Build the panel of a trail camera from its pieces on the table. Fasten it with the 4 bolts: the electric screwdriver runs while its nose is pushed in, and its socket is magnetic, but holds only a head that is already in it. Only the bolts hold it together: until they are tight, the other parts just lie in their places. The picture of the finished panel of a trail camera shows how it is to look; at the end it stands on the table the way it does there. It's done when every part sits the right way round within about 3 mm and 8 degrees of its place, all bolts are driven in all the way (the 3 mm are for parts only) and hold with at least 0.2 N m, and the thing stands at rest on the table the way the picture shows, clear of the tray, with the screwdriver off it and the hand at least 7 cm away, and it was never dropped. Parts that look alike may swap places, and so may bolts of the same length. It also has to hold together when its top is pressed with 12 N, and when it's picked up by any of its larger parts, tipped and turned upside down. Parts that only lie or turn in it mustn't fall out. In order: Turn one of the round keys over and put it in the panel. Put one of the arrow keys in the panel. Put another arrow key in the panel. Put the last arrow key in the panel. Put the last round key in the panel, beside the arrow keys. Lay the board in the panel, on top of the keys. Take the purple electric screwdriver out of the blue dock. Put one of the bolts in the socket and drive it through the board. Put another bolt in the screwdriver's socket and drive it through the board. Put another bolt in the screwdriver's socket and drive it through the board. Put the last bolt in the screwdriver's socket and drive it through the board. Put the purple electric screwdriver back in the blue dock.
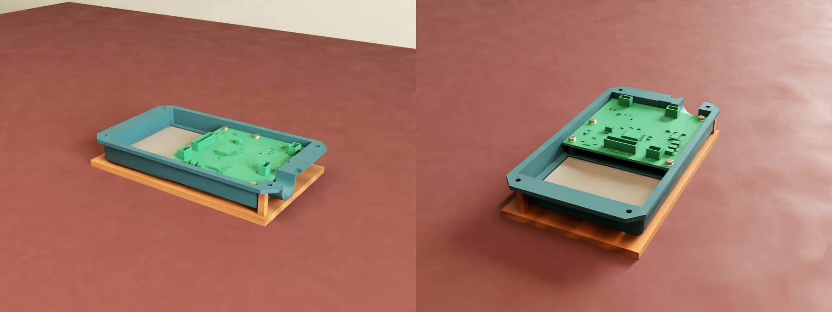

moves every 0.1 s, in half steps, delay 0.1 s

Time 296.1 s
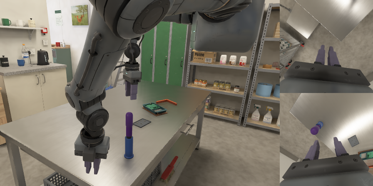C517 R489573453498600499457500590048e493471521 L461610373489598515599512496015e492489314

R496502446 L501506484
R497500466502498499500
R497498486
L500500500
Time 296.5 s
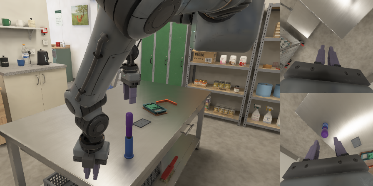C517 R488573443500600501454499589048e490473508 L461611370488598516599512497015e494489312

R500500500
hold
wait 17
R500504500e499496498
R499512498
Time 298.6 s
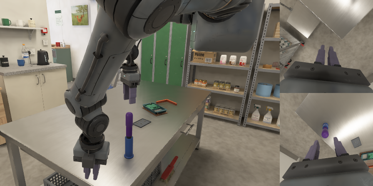C517 R488573443500600501454499589048e490473507 L461611370488598516599512497015e494489312

R498524496
R500540496
R500554496
R499566494
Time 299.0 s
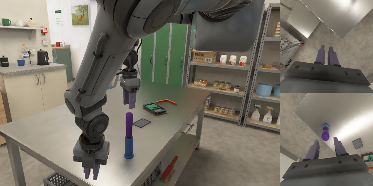C517 R488580442500600501454499589048e490476506 L461611370488598516599512497015e494489312

R500570496
R501566497
R499558498
R500548500
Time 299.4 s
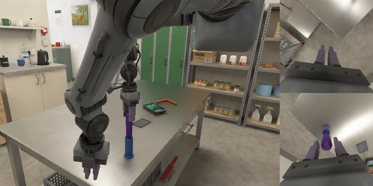C517 R488593441500600501454499589048e490486502 L461611370488598516599512497015e494489312

R500536500
R501522502
R500512500
hold
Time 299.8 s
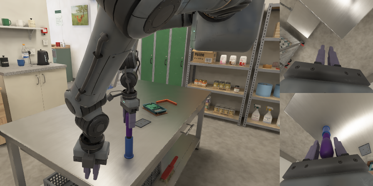C517 R488602441500600501454499589048e491491501 L461611370488598516599512497015e494489312

hold
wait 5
R500500500500500500460
R500500500500500500460
R500500500500500500460
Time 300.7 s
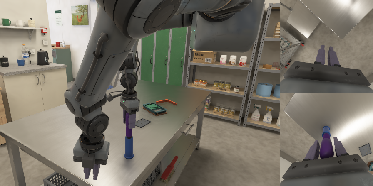C517 R488602441500600501454499589048e491491501 L461611370488598516599512497015e494489312

R500500500500500500460
R500500500500500500490
R500500500500500500490
R500500500500500500490
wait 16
R500494500
R500486500
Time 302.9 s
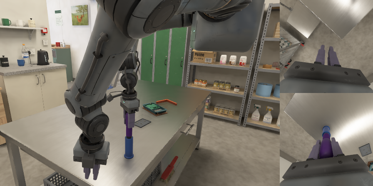C517 R488602441500600501454499589034e491491501 L461611370488598516599512497015e494489312

R498470501
R498454501
R498440501e494458510
R500430500
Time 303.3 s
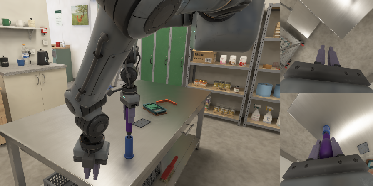C517 R488595441499600500454499589034e490488502 L461611370488598516599512497015e494489312

R499424498
R500422500
R501426502
R500434500
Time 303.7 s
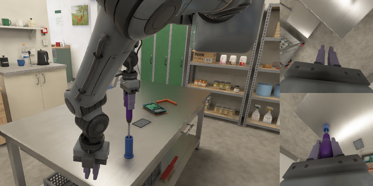C517 R488578441499600500454499589034e490477505 L461611370488598516599512497015e495489311

R500448500e503460505
R500462500e503462501 Le500498500
R500476500
hold
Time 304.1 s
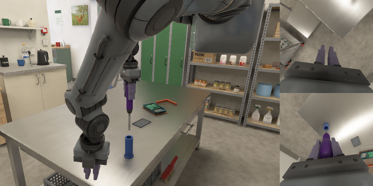C517 R488567441500600500455499589034e490468507 L461611370488598516599512497015e495490311

hold
hold
hold
hold
hold
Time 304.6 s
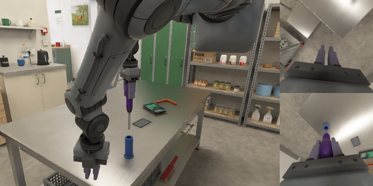C517 R488567441500600500455499589034e490467506 L461611370488598516599512497015e494489311

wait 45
B500498498
B501492492
B503481482
B505469472
B506459463
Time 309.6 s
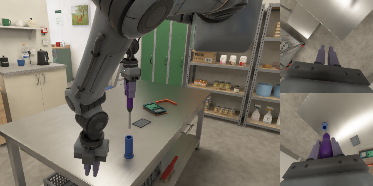C517 R488567446500600500457500590034e492468512 L460611375489598516599512494015e492489317

B506451455
R501498502 B506445448
B506440443
B507437441
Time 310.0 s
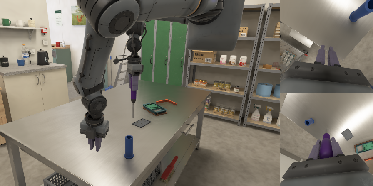C517 R493567479500600500470499595034e506467544 L455611413491598517597512481015e479489350

B507436441
B507437442
B506440444
L502500499 B506446449
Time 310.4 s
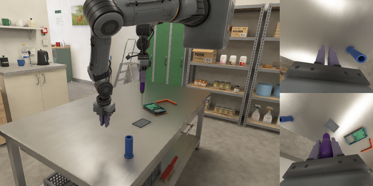C517 R504567517500600501485499599034e531467582 L456611457494598519593512465015e469489397

B506453455
B505461463
B504470472
B503481482
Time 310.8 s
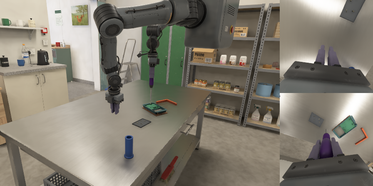C517 R522567552500600501502499600034e555468608 L465611501497598519586512451015e467489434

B501492493
hold
hold
hold
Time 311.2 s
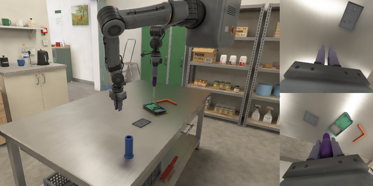C517 R527567558500600500505500600034e561468613 L468611509498598519585512448015e468489442

hold
hold
hold
hold
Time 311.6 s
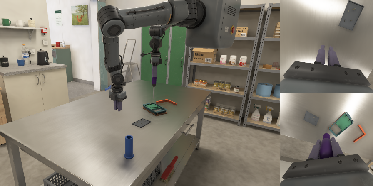C517 R526567558500600501505499600034e561467613 L468611509498598519585512448015e468489442

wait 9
L500500500500500500493
R503498507 L505500502500498500500
R510498515499500503500 L516502506497496499500
R521498530500500504500 L534504510493490499500
R532500547499500507500 L551506518490484498500
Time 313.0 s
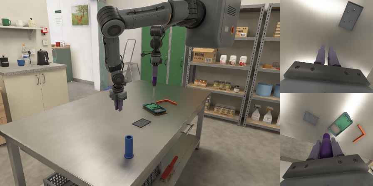C517 R527567559499600500505500600034e562467615 L469611509498598519585512449015e468490443

R541500562498500510500 L564508522488480497500
R549500574498500510500 L577510525486478498500
R554500578498500510500 L582512527486476498500
R554500578498500510500 L582512527486476498500
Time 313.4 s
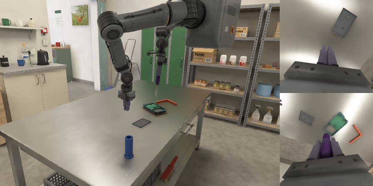C517 R536568572492600499505501600034e576467628 L483613514497600509592506461006e466494452

R553500577499500512500e608494557 L574512524486480498500
R553500577499500512500 L564510522490484498500e505526569
R554498578499500512500 L547510515494490501500
R554498578499500512500 L529508508496494502500
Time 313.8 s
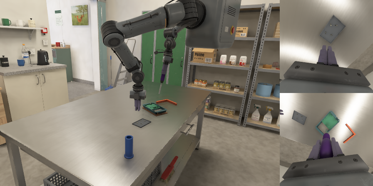C517 R548568590483599498504503600034e600466642 L500616520498600500597502476006e466501468

R555502578499500512500 L515506504
R555502580497500512500 L504502500499500498500
R553502581497500512500
R553500581499500512500
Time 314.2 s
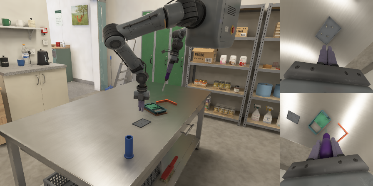C517 R560569607474597496504505600034e633470647 L504617521498600498598502479006e467503472

R552500579499500512500
R552498579499500512500
R549498574499500512500
R542498564500500509500
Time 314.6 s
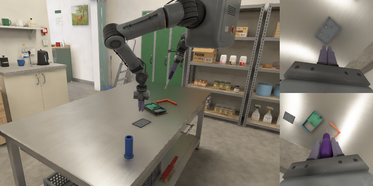C517 R572569625466594495503507600034e662474640 L504617521498600498598501478006e467503472

R533500549501502506500
R521500534500502504500
R512498516499500503500
R505498506
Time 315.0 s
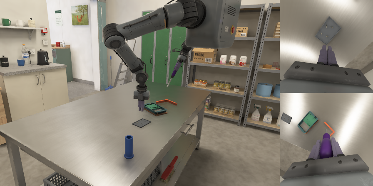C517 R579569636461592494504508600034e674476634 L504617521498600498598501478006e467503472

hold
hold
hold
hold
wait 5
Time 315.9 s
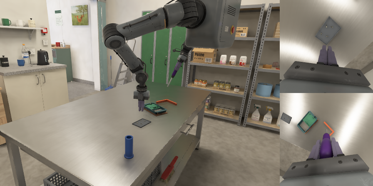C517 R580569637460592494503508600034e675477633 L504617521498600498598501478006e467503472

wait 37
L498502501
L497510504496500502500
L494524505490500503500
L487542511484498503500
L481556511478498504500
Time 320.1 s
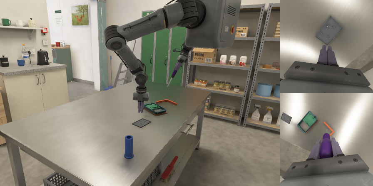C517 R580569637460592494503508600034e675477633 L502621521497600493598502478006e467505476

L479562512474500506500
L477560513477500507500
L485546510482498504500
L491528504488498503500
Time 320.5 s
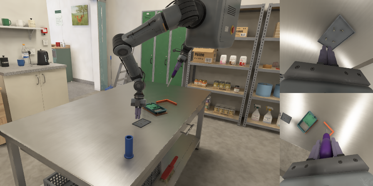C517 R580569637460592494503508600034e675477633 L498634524493597475598501479006e474513492

L495512503495500503500
L498504501
hold
hold
hold
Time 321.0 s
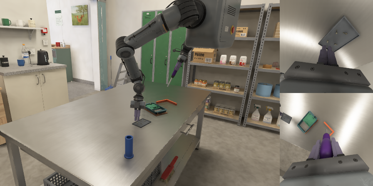C517 R580569637460592494503508600034e675477633 L497637524492595471598502479006e478516497

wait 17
L500504500
L500508500
L500510500
L500512500
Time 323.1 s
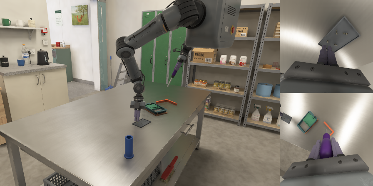C517 R580569637460592494503508600034e675477633 L497638524492595471598502479006e478517497

L500514500500502500500
L500514500
L500510500
hold
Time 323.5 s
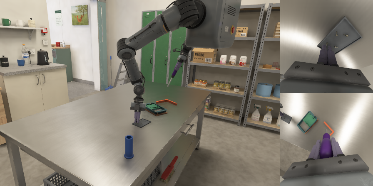C517 R580569637460592494503508600034e675477633 L497641524492595471598502479006e480519498

hold
L500500500
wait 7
L500502500
hold
L500502500
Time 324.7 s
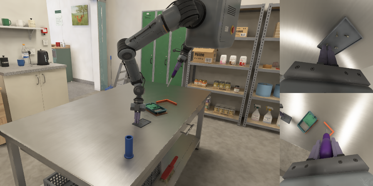C517 R580569637460592494503508600034e675477633 L497641524492595471598502479006e480519498

hold
L500502500
L500504500
hold
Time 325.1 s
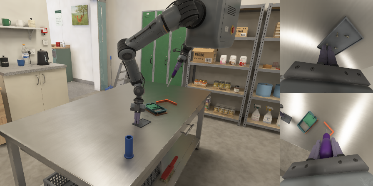C517 R580569637460592494503508600034e675477633 L497642524492595471598502479006e480519498

L501502502
L499502503
L500502500
L500502500
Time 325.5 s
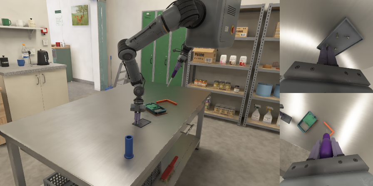C517 R580569637460592494503508600034e675477633 L497642524492595471598502479006e480520498

L500504500
hold
L500500500
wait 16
L500500500500500500494
hold
hold
hold
